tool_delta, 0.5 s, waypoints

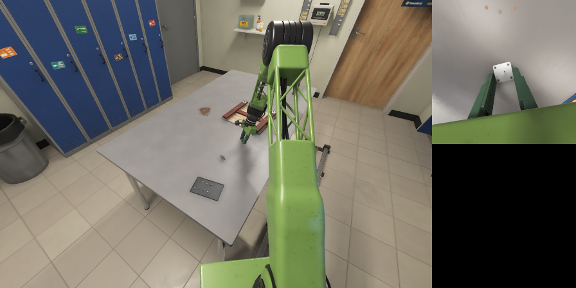R 175 744 853, -23 97 -7, -28 0 96, 33. Base. Head -5 42. Camera 748, 0 67 74, 100 0 0

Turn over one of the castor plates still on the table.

R496501502500473500498 B500500500 E501500
